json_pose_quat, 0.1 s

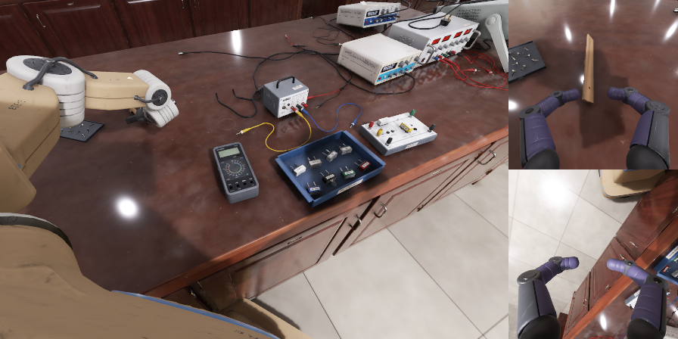R 414 -366 237, 0 0 -100, 17 99 0, 39, tips 0 -28 130, 0 27 131. L 494 684 44, 29 82 -50, 94 -34 0, 37, tips 0 28 130, 0 -27 130. Base. Head 28 50. Camera 98 37 524, 56 30 -77, 47 -88 0
{"right": {"position": [0.414, -0.366, 0.237], "rotation": [0.000, -0.084, -0.996, 0.000], "gripper": 0.039, "thumb": [0.000, -0.028, 0.130], "index": [0.000, 0.027, 0.131]}, "left": {"position": [0.494, 0.684, 0.044], "rotation": [0.289, -0.708, -0.499, -0.408], "gripper": 0.037, "thumb": [0.000, 0.028, 0.130], "index": [0.000, -0.027, 0.130]}, "base": [0.000, 0.000, 0.000], "head": [0.489, 0.874]}

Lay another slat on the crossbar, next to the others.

{"right": {"rotation": [0.000, -0.084, -0.996, -0.001]}, "left": {"position": [0.487, 0.682, 0.028], "rotation": [0.287, -0.710, -0.496, -0.409]}}
